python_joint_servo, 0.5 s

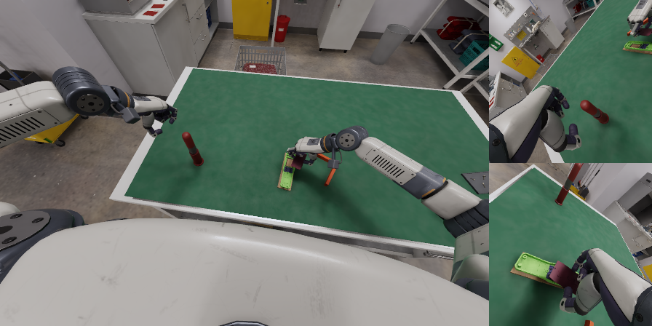R joints 45 51 -64 100 82 -51 -33, 498 -163 71, -1 1 -100, 36 93 1, 20, tips 16 23 106, 17 72 108, 6 44 69, -10 41 62, -21 40 56. L joints 50 89 -54 129 76 -52 19, 441 319 251, 0 -1 -100, -91 42 0, 20, tips 17 -22 107, 17 -71 108, 6 -43 74, -10 -40 66, -21 -39 60. Torso joints 726. Base. Head 9 60. Camera 116 10 660, 49 8 -87, 15 -99 0
right.servo_j([0.777, 0.881, -1.110, 1.739, 1.424, -0.899, -0.574])
right.gripper.move(0.020)
right.move_thumb(0.016, 0.023, 0.106)
right.move_index(0.017, 0.072, 0.108)
right.move_middle(0.006, 0.044, 0.069)
right.move_ring(-0.010, 0.041, 0.062)
right.move_little(-0.021, 0.040, 0.056)
left.servo_j([0.877, 1.557, -0.945, 2.246, 1.331, -0.900, 0.327])
left.gripper.move(0.020)
left.move_thumb(0.017, -0.022, 0.107)
left.move_index(0.017, -0.071, 0.108)
left.move_middle(0.006, -0.043, 0.074)
left.move_ring(-0.010, -0.040, 0.066)
left.move_little(-0.021, -0.039, 0.060)
torso.move(0.726)
base.move(0.000, 0.000, 0.000)
head.move(0.151, 1.047)

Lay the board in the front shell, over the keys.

right.servo_j([0.785, 0.769, -1.134, 1.592, 1.513, -0.956, -0.831])
right.gripper.move(0.018)
right.move_thumb(0.017, 0.024, 0.106)
right.move_index(0.017, 0.070, 0.107)
right.move_middle(0.006, 0.044, 0.070)
right.move_little(-0.021, 0.040, 0.057)
left.servo_j([0.876, 1.557, -0.945, 2.247, 1.331, -0.899, 0.327])
left.move_thumb(0.016, -0.022, 0.107)
left.move_index(0.016, -0.071, 0.107)
left.move_little(-0.022, -0.039, 0.059)
head.move(0.148, 1.046)
